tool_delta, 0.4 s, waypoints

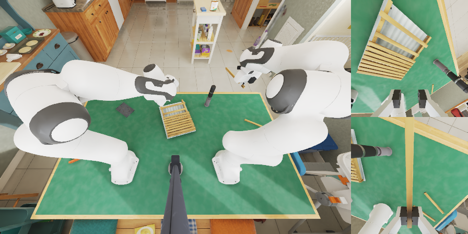R 479 608 627, -14 99 -6, 92 15 35, 7. L -31 645 531, 36 93 9, 59 -30 75, 27. Head 0 60. Camera 1656, 0 87 50, 100 0 0

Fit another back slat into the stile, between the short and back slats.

R538428501508503451493 L509506472495494451500 E500500
